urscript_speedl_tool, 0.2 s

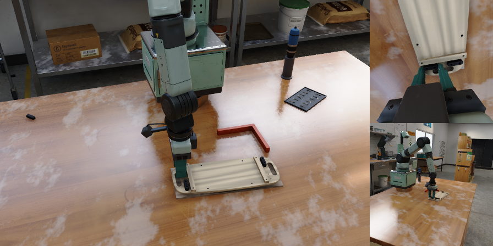R -13 748 798, 0 100 0, 15 0 -99, 36. Camera 1541, 0 59 81, 100 0 0

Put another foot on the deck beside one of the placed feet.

speedl(in_tool([0.000, 0.000, 0.000, 0.00, 0.00, 0.00]), a=5)
rq_move(117)
